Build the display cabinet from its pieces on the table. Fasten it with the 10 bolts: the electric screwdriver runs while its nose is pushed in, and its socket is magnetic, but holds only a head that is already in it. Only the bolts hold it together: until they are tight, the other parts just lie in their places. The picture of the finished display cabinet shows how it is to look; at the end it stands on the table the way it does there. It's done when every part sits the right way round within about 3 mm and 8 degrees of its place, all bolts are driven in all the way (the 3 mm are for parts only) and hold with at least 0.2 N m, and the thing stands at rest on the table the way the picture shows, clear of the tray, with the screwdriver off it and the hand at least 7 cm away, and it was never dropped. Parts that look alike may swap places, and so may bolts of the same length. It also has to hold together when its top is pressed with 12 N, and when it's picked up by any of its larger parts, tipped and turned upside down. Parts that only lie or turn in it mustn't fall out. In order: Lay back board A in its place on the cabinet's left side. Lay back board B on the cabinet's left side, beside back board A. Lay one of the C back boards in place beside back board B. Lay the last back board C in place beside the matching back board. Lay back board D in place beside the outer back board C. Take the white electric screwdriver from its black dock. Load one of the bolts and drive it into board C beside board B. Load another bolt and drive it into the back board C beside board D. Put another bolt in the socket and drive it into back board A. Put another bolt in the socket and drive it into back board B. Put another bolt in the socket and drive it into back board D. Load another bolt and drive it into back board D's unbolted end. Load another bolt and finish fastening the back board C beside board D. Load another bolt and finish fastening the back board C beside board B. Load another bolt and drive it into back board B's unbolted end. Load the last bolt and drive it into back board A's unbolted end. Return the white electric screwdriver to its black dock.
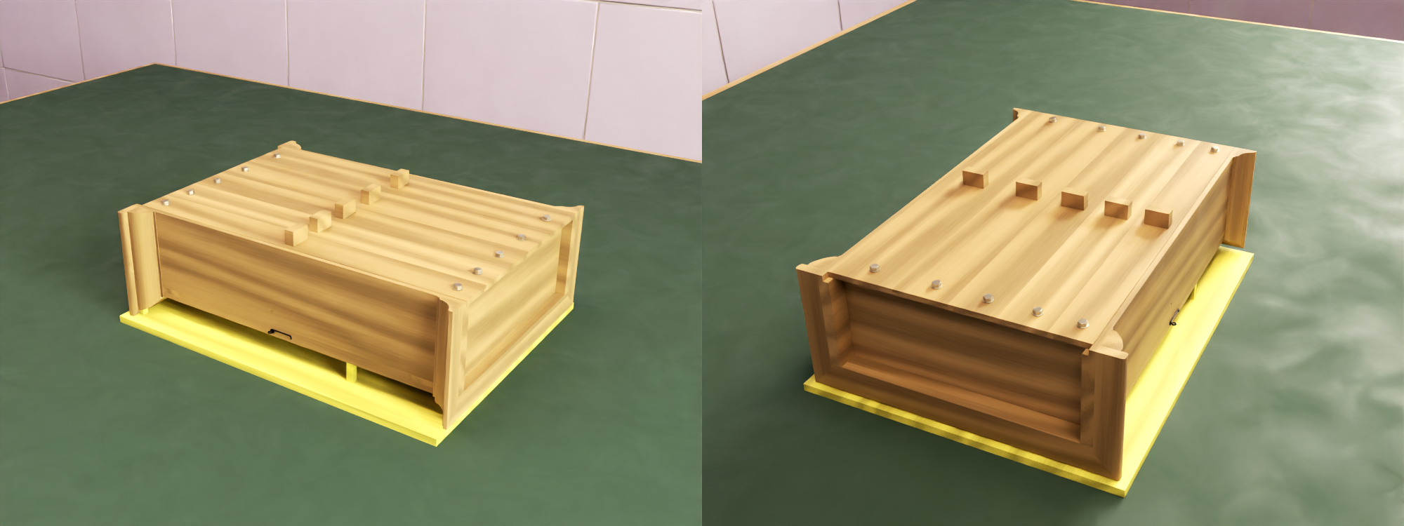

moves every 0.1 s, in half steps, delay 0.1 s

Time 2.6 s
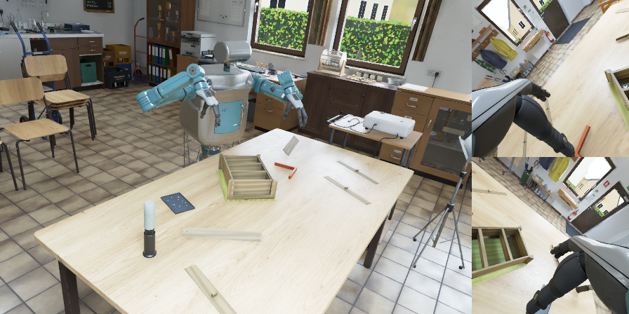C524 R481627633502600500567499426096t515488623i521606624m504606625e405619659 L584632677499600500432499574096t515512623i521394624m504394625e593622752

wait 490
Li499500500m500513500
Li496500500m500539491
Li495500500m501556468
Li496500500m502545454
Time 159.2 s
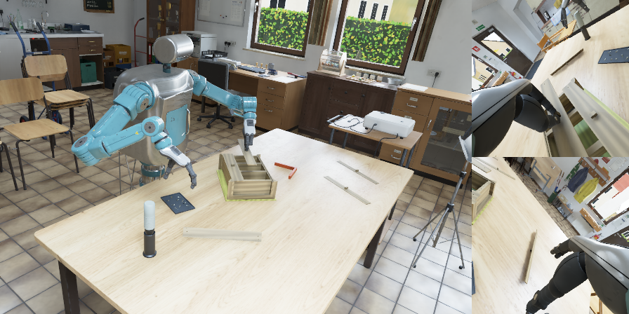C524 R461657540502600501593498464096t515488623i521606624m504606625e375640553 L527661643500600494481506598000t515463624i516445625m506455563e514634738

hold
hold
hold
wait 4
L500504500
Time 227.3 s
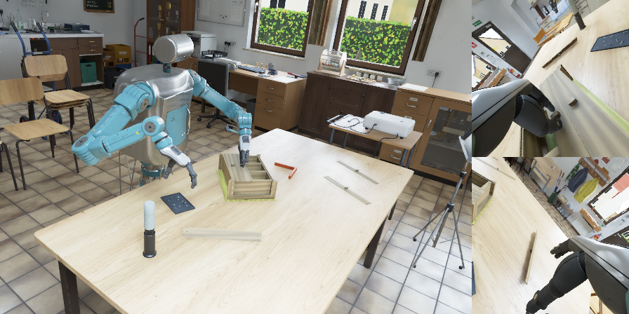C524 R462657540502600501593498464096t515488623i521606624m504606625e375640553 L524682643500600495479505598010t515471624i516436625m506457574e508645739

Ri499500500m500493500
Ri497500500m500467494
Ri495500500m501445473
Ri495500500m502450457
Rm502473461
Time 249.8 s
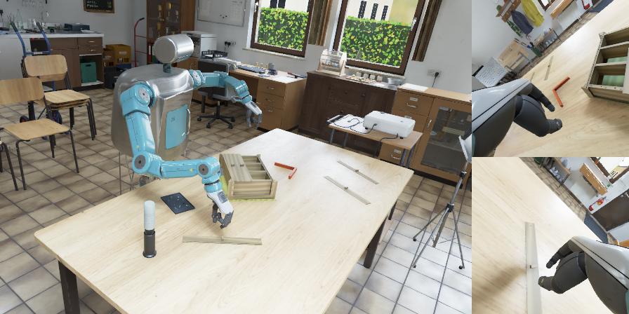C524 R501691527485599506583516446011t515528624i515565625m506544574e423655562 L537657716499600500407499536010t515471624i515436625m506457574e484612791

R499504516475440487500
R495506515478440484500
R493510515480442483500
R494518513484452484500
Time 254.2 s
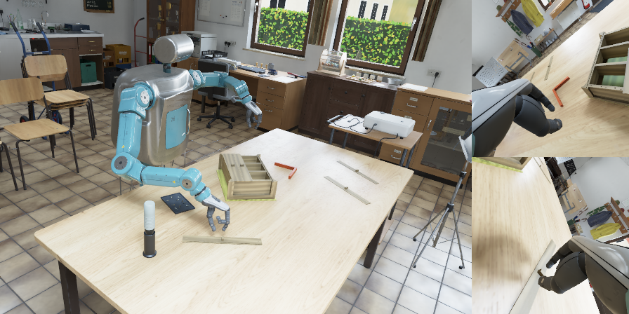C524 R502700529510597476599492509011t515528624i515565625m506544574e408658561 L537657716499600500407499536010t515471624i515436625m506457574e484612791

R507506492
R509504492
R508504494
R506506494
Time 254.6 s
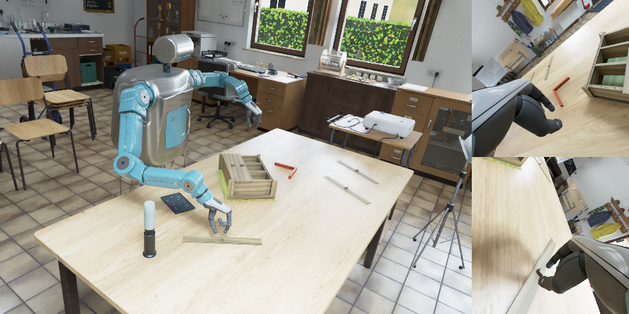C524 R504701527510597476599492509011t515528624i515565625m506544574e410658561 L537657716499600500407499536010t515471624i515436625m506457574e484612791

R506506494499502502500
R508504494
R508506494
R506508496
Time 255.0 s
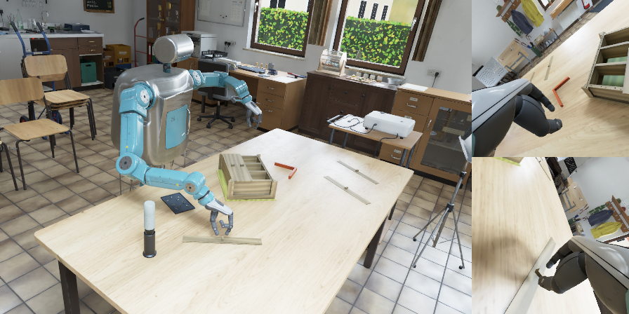C524 R505702526508597476599493508011t515528624i515565625m506544574e413657561 L537657716499600500407499536010t515471624i515436625m506457574e484612791

R503510497
R501510498
R500510500
R500510500
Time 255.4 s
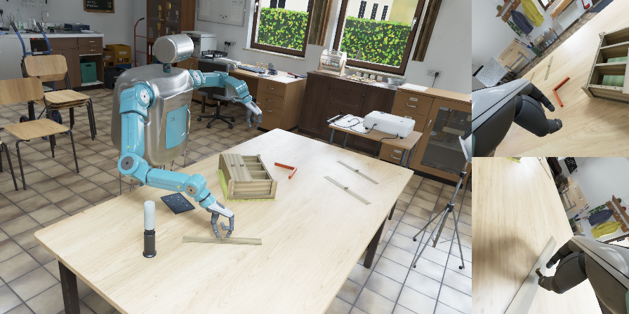C524 R506704525509597476599493508011t515528624i515565625m506544574e413658561 L537657716499600500407499536010t515471624i515436625m506457574e484612791

R502508501
R502506501
R502506501
R500506500
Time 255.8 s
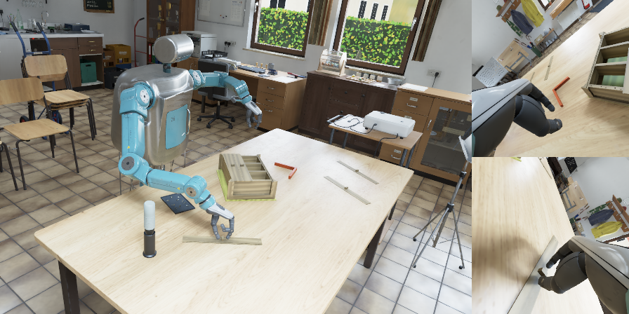C524 R506706526509597476599493508011t515528624i515565625m506544574e414658562 L537657716499600500407499536010t515471624i515436625m506457574e484612791

R500506500
R500508500
R500500500
hold
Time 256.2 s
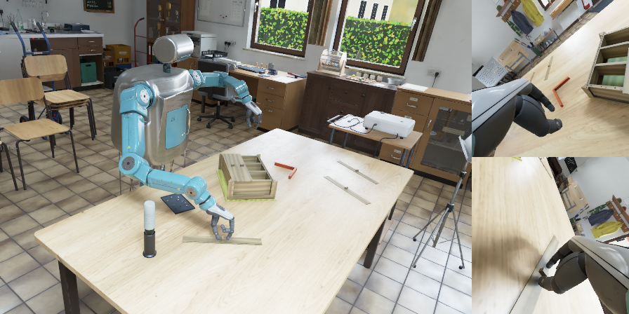C524 R507706526509597475599493508011t515528624i515565625m506544574e414658562 L537657716499600500407499536010t515471624i515436625m506457574e484612791

hold
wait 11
Rt500503500i500498500
Rt500505500i500496500
hold
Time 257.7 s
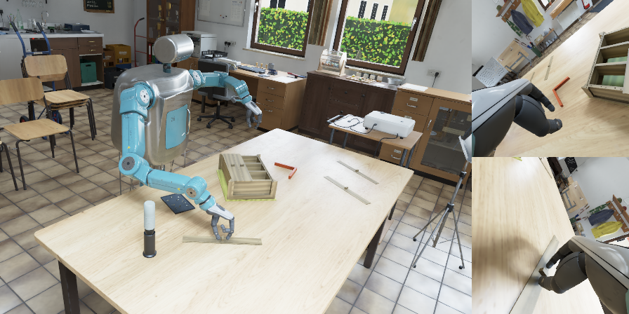C524 R506706526509597476599493508008t515531624i515563625m506544574e414658562 L537657716499600500407499536010t515471624i515436625m506457574e484612791

Rt500504500i500496500
Rt500504500i501496500
Rt500504500i501496500
Rt500504500i501496500
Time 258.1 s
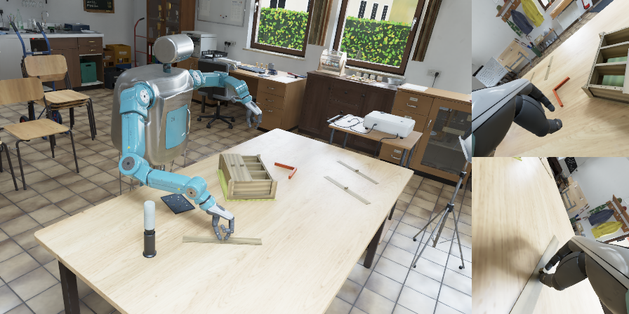C524 R506706526509597476599493508001t515535624i516558625m506544574e414658562 L537657716499600500407499536010t515471624i515436625m506457574e484612791

Rt500504500i500496500
Rt500499500
Rt500503499i500497499m500500499
Rt500508497i501494497m500500497
Rt501511496i502491496
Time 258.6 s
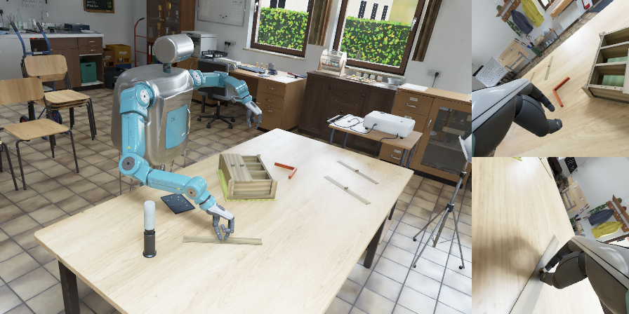C524 R506706526509597476599493508000t515537624i516556625m506544573e414658562 L537657716499600500407499536010t515471624i515436625m506457574e484612791

Rm500500497
Rm500500497
Rm500500497
Rm500500497
Rm500500497
Rm500500497
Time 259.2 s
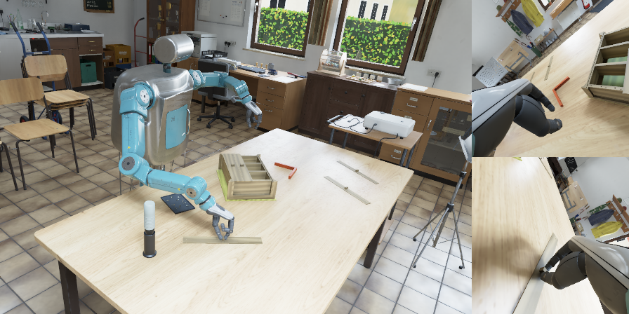C524 R506706526509597476599493508000t515538624i517556625m507544567e414658562 L537657716499600500407499536010t515471624i515436625m506457574e484612791

Rm500500497
Rm500500497
hold
Rm500501498
R500488500
R498464499
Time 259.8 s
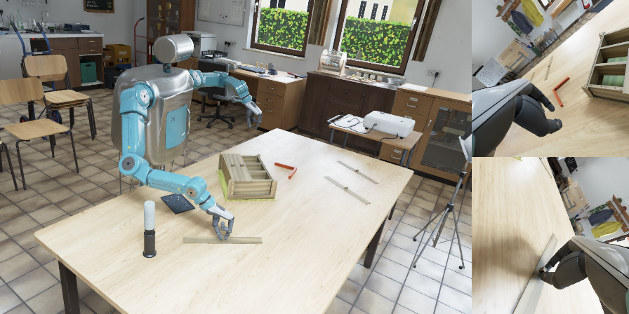C524 R506705526509597476599493508000t515538624i517556625m507545563e414658562 L537657716499600500407499536010t515471624i515436625m506457574e484612791

R498438499
R500416500
R503404509502496501500
R507404530502488501500t502509497
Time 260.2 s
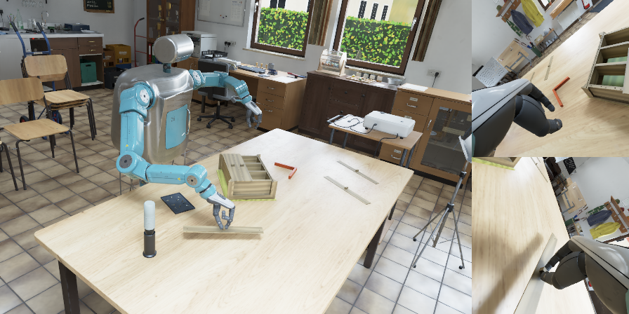C524 R507689526509597476599493509000t515538624i517556625m507545563e413653557 L537657716499600500407499536010t515471624i515436625m506457574e484612791

R510420552500478500500
R516444573500470500500
R519468588500464500500
R519486595502460501500
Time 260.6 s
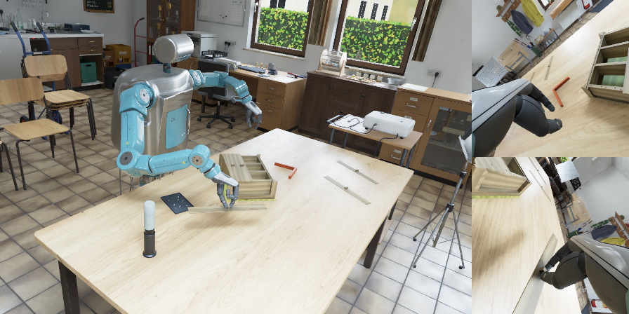C524 R510676541514596478595493530000t516538624i517556625m507545563e415651556 L537657716499600500407499536010t515471624i515436625m506457574e484612791

R519494595502458501500
R521492597502460501500
R521492602500460500500
R523496604501458498500
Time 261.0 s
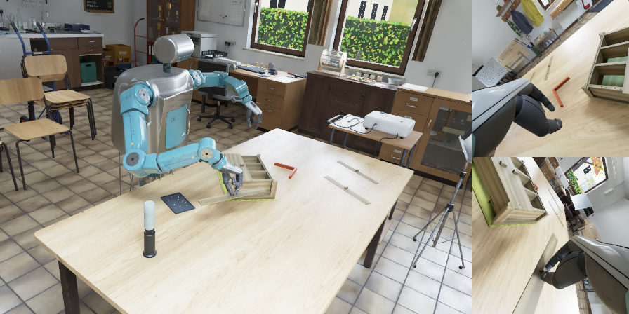C524 R515674562520597483582493557000t516538624i517556625m507545563e421652558 L537657716499600500407499536010t515471624i515436625m506457574e484612791

R523500602502458501500
R523496598502460501500
R521494595502460501500
R519494597500460500500
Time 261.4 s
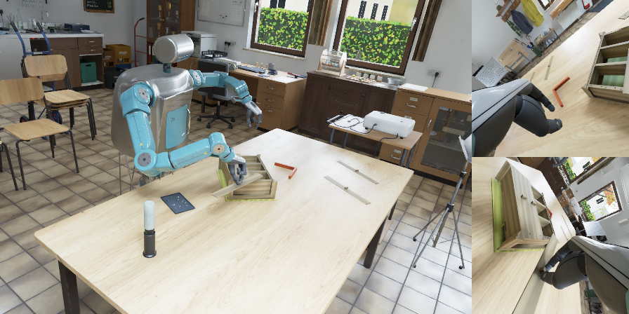C524 R520673584524597490561493579000t516538624i517556625m507545563e431652563 L537657716499600500407499536010t515471624i515436625m506457574e484612791

R521496597500460500500
R523496598502460501500
R523496598502458501500
R522496600501458498500
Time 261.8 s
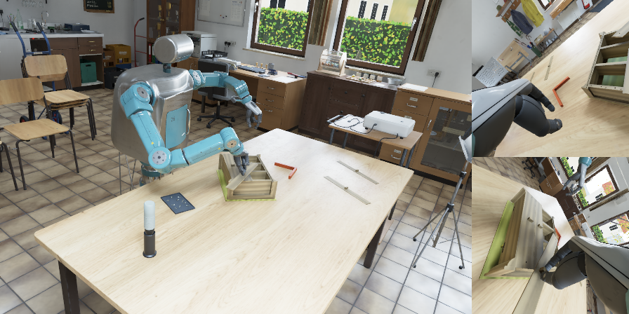C524 R526672606525597498533493594000t516538624i517556625m507545563e444651571 L537657716499600500407499535010t515471624i515436625m506457574e484612791

R522498600501460498500
R523498596500460500500
R524496594500460500500
R524494594500460500500
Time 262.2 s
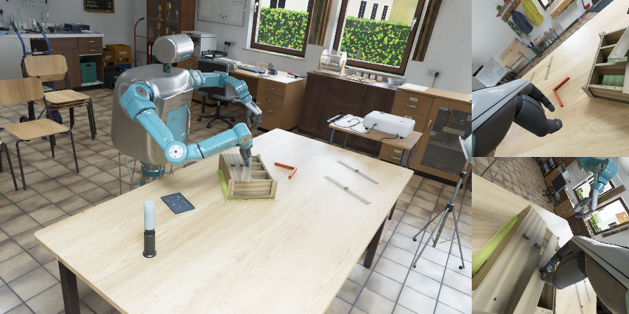C524 R531672627525597506503493600000t516538624i517556625m507545563e457647583 L537657716499600500407499535010t515471624i515436625m506457574e484612791

R520500587500464500500
R516512573500470500500
R511522550500478500500
R505526525
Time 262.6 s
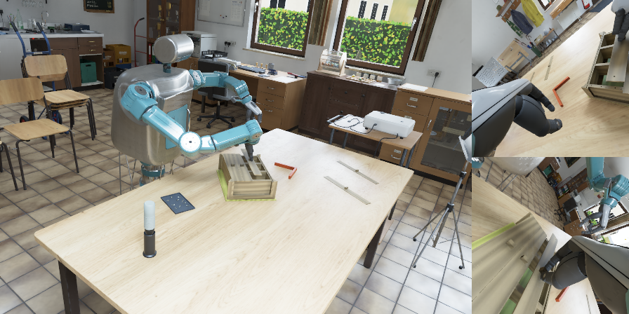C524 R535674643523597511480493598000t516538624i517556625m507545563e466641595 L537657716499600500407499536010t515471624i515436625m506457574e484612791

R502522507
R500512500
R500504500501500498500
hold
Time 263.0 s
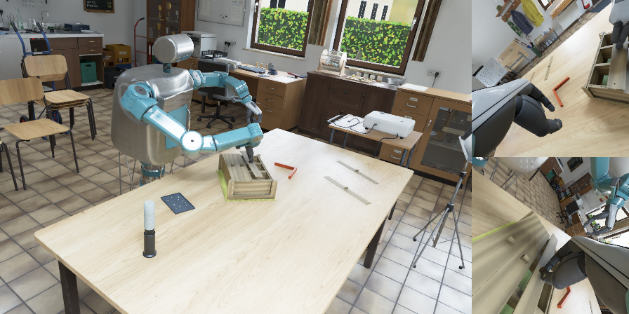C524 R535677645523597512479493598000t516538624i517556625m507545563e465642596 L537657716499600500407499536010t515471624i515436625m506457574e484612791

hold
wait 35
R500500500502502501500
R498504499502508501500
R496508499502510501500
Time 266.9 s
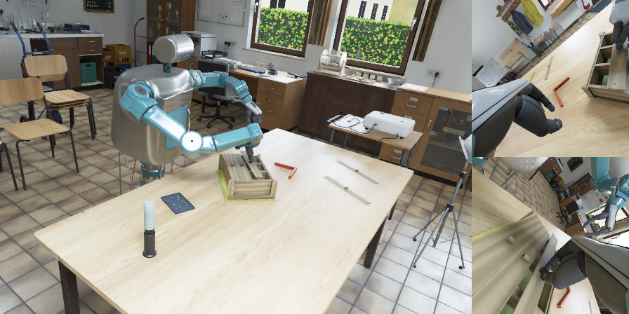C524 R535677644523596512481492598000t516538624i517556625m507545563e465643596 L537657716499600500407499536010t515471624i515436625m506457574e484612791

R496508499
R498506499
R498506499
R498508499
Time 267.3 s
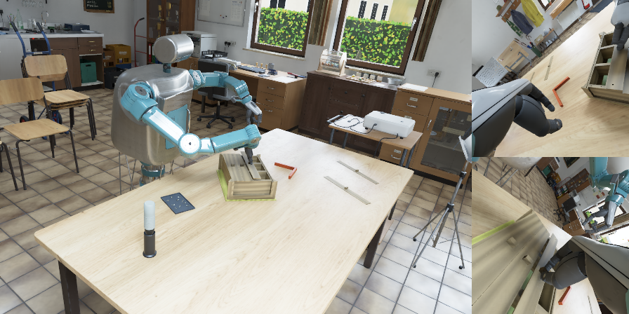C524 R534679644524596512484492598000t516538624i517556625m507545563e463645595 L537657716499600500407499536010t515471624i515436625m506457574e484612791

R500508500
R501508498
R500508500
R500508500
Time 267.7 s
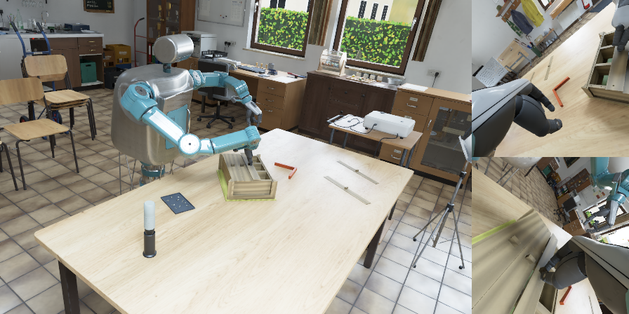C524 R534681644524596512484492598000t516538624i517556625m507545563e463645595 L537657716499600500407499536010t515471624i515436625m506457574e484612791

R500508500
R500508500
R499506502
R502502501
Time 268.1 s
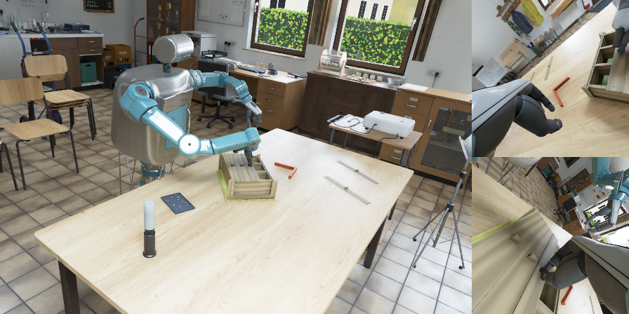C524 R534682644524596512484492598000t516538624i517556625m507545563e463646595 L537657716499600500407499536010t515471624i515436625m506457574e484612791

hold
hold
hold
R500502500
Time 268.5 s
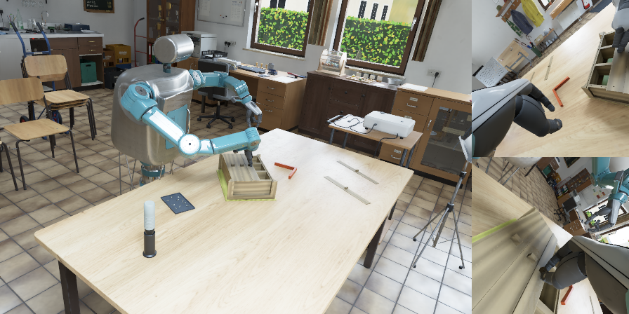C524 R534682644524596512484492598000t516538624i517556625m507545563e463645596 L537657716499600500407499536010t515471624i515436625m506457574e484612791

hold
R500504500
R498506499
R496506499
hold
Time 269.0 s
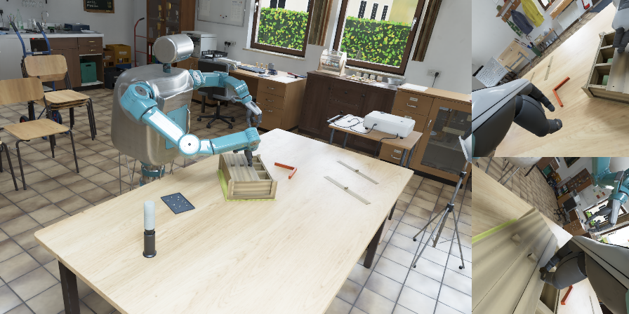C524 R534682644524596512484492598000t515539623i517555625m507545563e463646595 L537657716499600500407499536010t515471624i516436625m506457574e484612791

R499506497
R499504497t500507498
hold
hold
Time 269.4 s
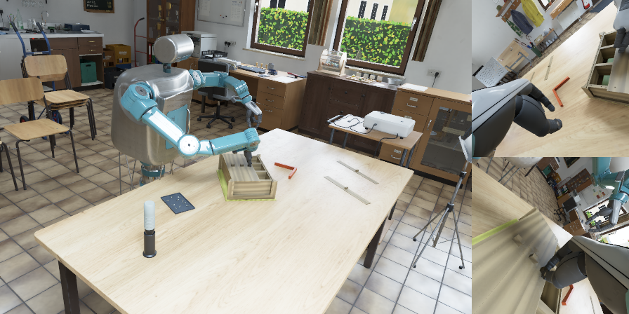C524 R534682644524596512484492598000t515542623i517554624m507545563e463646595 L537657716499600500407499536010t515471624i516436625m506457574e484612791

R500502500
R502502501
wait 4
R503508499
hold
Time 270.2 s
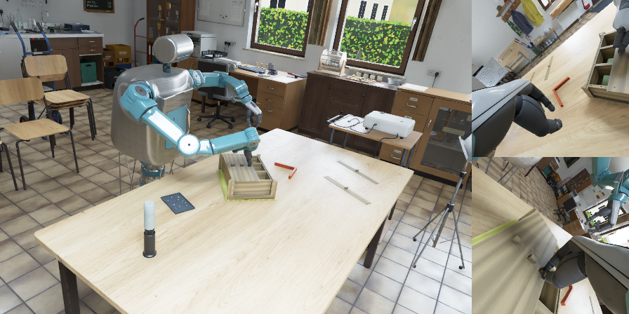C524 R534681644524596512484492598000t515543622i517551623m507545563e463646595 L537657716500600500407499536010t515471624i516436625m507457574e484612791

hold
hold
hold
hold
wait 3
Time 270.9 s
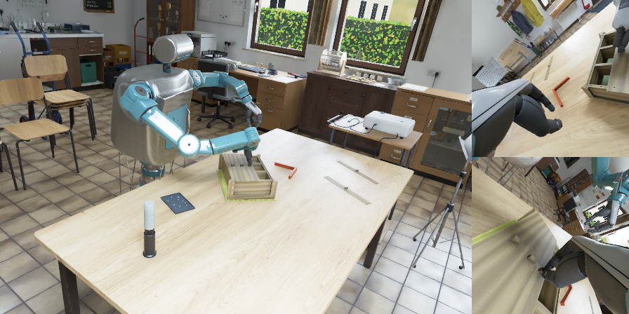C524 R534681644524596512484491598000t515543622i517552623m507545563e463646595 L537657716499600500407499536010t515471624i516436625m507457574e484612791

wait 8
Ri500496499
Rt501501500i500498500m500500501
Rt501494501i499505501m500499505
Rt501487502i498512502m500498508
Rt501486502i498513502m500500506
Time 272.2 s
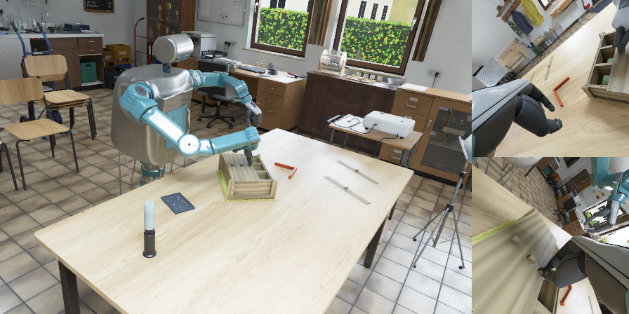C524 R534681644524596512484491598000t514543622i517552623m507544566e463646595 L537657716499600500407499536010t515471624i515436625m506457574e484612791

Rt501486502i498513502m500500506
Rm499500504
Rt501491502i500501500
hold
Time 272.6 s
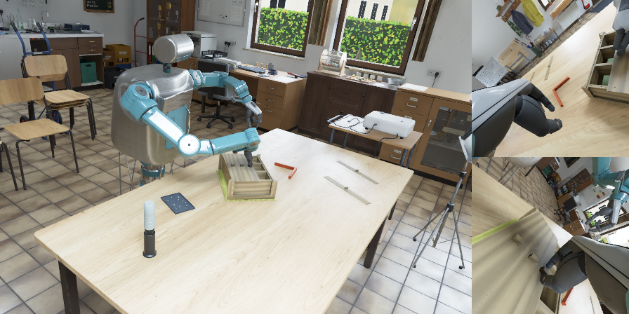C524 R534682644524596512484492598008t514532623i515566625m506544573e463646595 L537657716499600500407499536010t515471624i515436625m506457574e484612791

Rt501492502m500500501
Ri500499500
Rt501492502
Rt502492502
hold
Rt502493502
Rt502493502
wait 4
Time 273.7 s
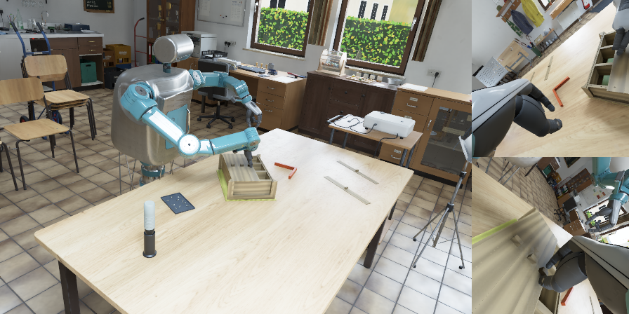C524 R534682644524596512484492598009t515530625i515564625m506544574e463646595 L537657716499600500407499536010t515471624i515436625m506457574e484612791

Rt502492501
Rt502497500
Rt502498500
Rt502499500
hold
Rt501500500
Rt501501500
hold
Rt502502500
hold
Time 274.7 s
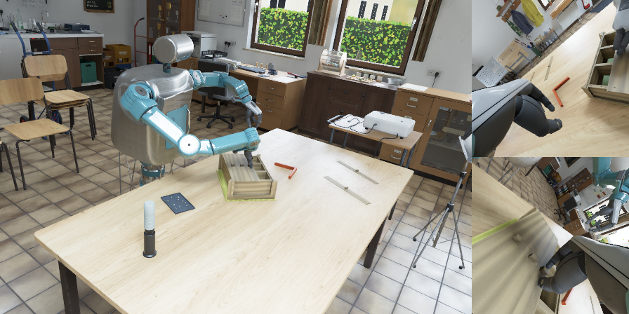C524 R534682644524596511484492598011t515528625i515564625m506544574e463646595 L537657716499600500407499536010t515471624i515436625m506457574e484612791

Rt502502500
Rt502503500
hold
Rt502503500
Rt502504499
hold
hold
hold
Rt501503500
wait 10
Rt502502499
hold
hold
hold
hold
Rt502501500
hold
hold
hold
Rt502501501
hold
hold
hold
R498496499 L510504509500498500500t500501500i500499500
R496478499501502503500 L527508526503494499500
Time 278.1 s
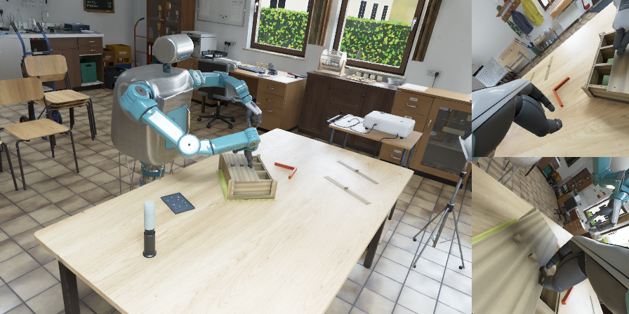C524 R534682644524596511484492598009t515530625i515564625m506544574e463646595 L537657716499600500406499535010t515471624i515436625m506457574e484612791

R488460486501512503500t501500500 L545514542503488497500
R473456460499530504500t499499499 L560520554504484493500
R461464439498544506500 L569522560506484494500
R456474429500552506500 L567524566508484494500
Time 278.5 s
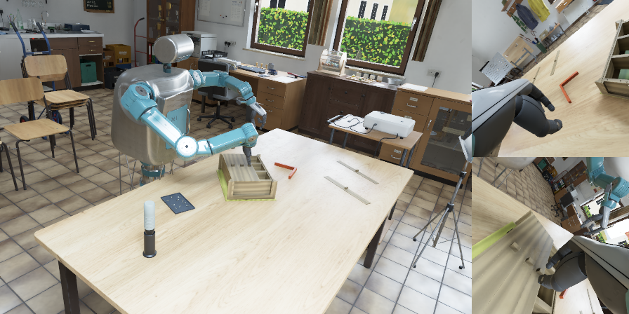C524 R530674638523597507500493600009t516530624i515564625m506544574e457649586 L548661726502600503404501527011t515472624i515435625m506457574e483611792

R455482426502554507500t499499500 L561526571510482495500
R451486425501556509500 L553526574510482495500
R450486422501556509500 L550526579510482495500
R449488424501556509500 L546528585512484496500
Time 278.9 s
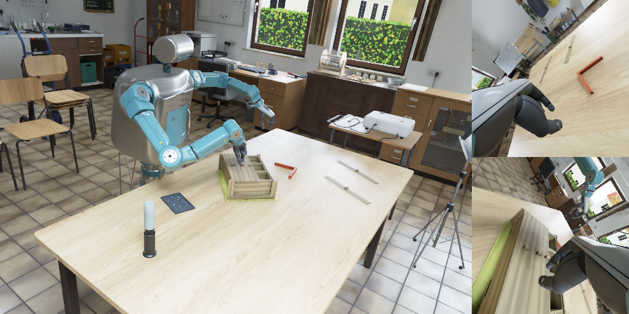C524 R519670621519598499540493591010t515529624i515564625m506544574e442655573 L561666741505599510401503514011t515472624i515435625m506457574e483613791

R449488424501554509500 L541528587512484496500
R452484423504554508500 L535528587514484496500
R452484421504556508500 L526526587514484496500
R450486421504556508500e440504472 L522524585515484499500
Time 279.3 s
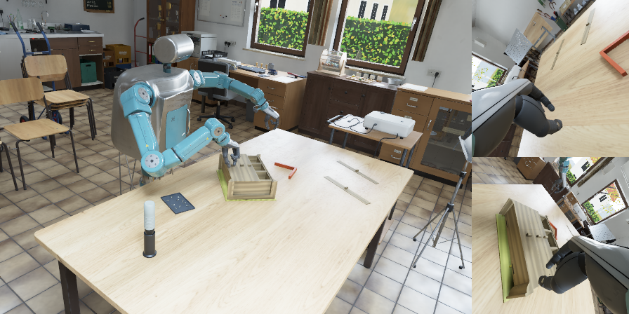C524 R507667604513599495574494567010t515529624i515564625m506544574e428656565 L570672761505598520400505502011t515472624i515435625m506457574e483613791

R448488420504556506500 L519522588515486499500
R448488420504556506500 L514522591515486499500
R449486418504554506500 L509520595516486501500
R450486421507554504500 L505518594516486501500
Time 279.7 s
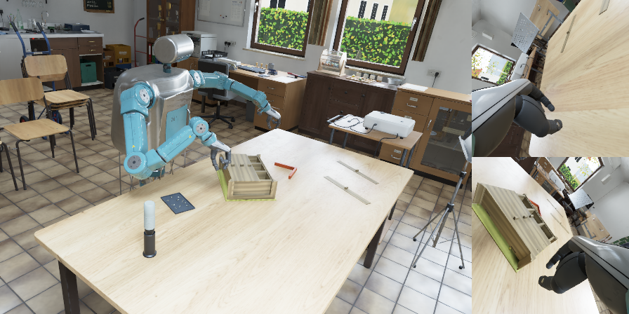C524 R495664587506600495595496530010t515529624i515564625m506544574e414655559 L574677781503595531400506492011t515472624i515435625m506457574e483614791

R452486421507556504500 L499518592516486501500
R452486423507556504500e451494490 L495520593518486502500
R454486428506552502500 L492522590516488503500
R460486436504546501500 L493522580513490504500
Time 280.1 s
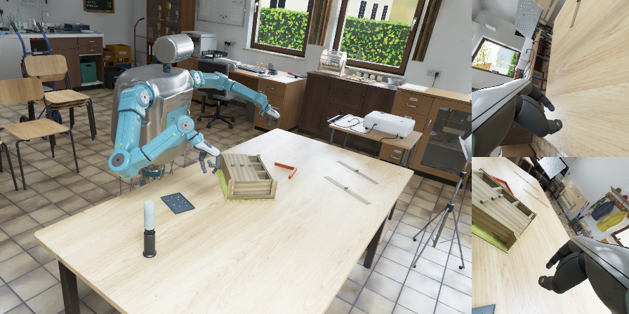C524 R484661571503600499599497489010t515529624i515564625m506544574e402654557 L573681802498591542402506482011t515472624i515435625m506457574e483616791

R468488450504536501500 L496516564512492502500
R480494464504526501500 L496510543510494501500
R489498477502516501500 L498506525
L499502510
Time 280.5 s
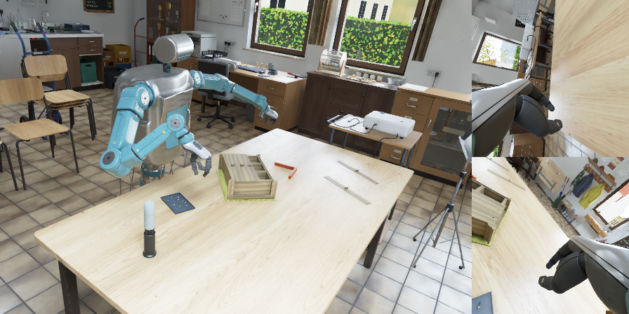C524 R478659561502600502594498465010t515529624i515564625m506544574e398653556 L572684814494587548403505478011t515472624i515435625m506457574e483618790

hold
L500500500
hold
hold
B500501499
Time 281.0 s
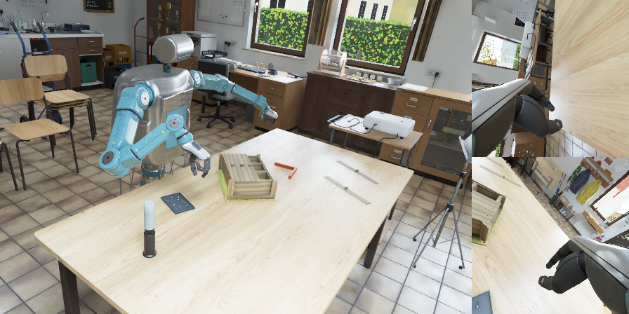C524 R478659561502600502593499464010t515529624i515564625m506544574e398653556 L572684815494587549403505478011t515472624i515435625m506457574e483618790

B500506492
B499513480
B499521467
B499529456
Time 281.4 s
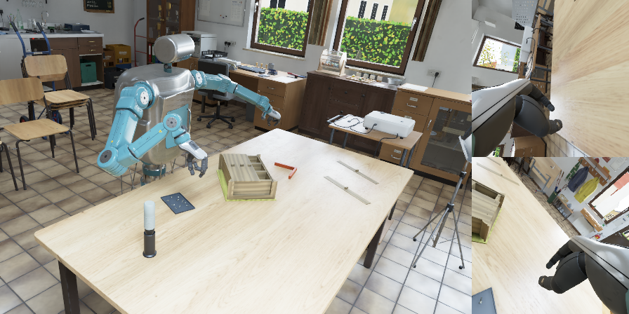C524 R472659562502600501591499459010t515529624i515564625m506544574e393653562 L581684810497587549402506483011t515472624i515435625m506457574e492618791

B499536446
B499541438
B499545432
B499547428
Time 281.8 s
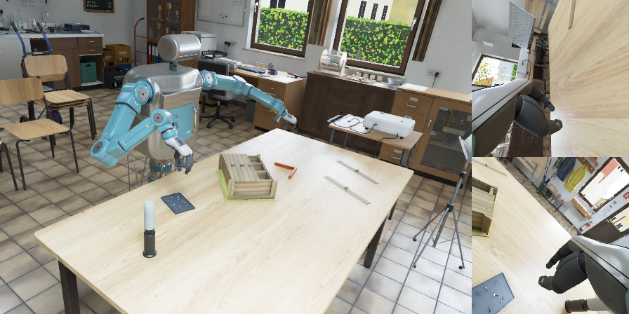C524 R456659568503600501582498442010t515529624i515564625m506544574e378653583 L610684792506587549400505502011t515472624i515435625m506457574e518618790

B499548426
B500548427
B500547430
R501500498 B499544434
